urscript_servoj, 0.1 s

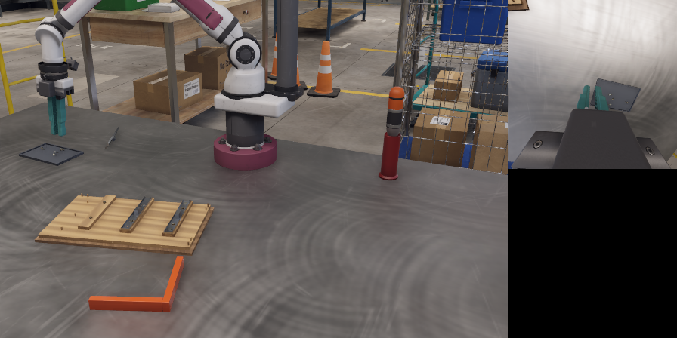R joints 58 41 88 -14 54 -79, 252 -404 864, 5 -7 -100, 11 -99 8, 10. Camera 1176 582 1318, -82 -39 -41, -42 91 -1
servoj([1.0133, 0.7118, 1.5349, -0.2508, 0.9463, -1.3717])
rq_move(224)

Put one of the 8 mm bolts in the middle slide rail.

servoj([1.0943, 0.7936, 1.3903, -0.2711, 1.0041, -1.8540])
